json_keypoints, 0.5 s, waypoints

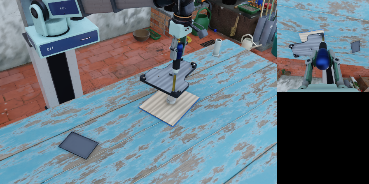R 760 263 391, -3 0 -100, 19 -98 0, 34. Base. Camera 1347 -303 878, -64 42 -65, 55 83 0
{"arm": {"points": [762.7, 263.0, 510.6, 754.7, 289.2, 390.7, 764.7, 236.4, 390.5]}, "base": [0.0, 0.0, 0.000]}

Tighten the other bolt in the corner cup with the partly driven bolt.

{"arm": {"points": [761.3, 261.5, 507.1, 756.3, 270.9, 387.2, 760.0, 251.1, 387.2]}}
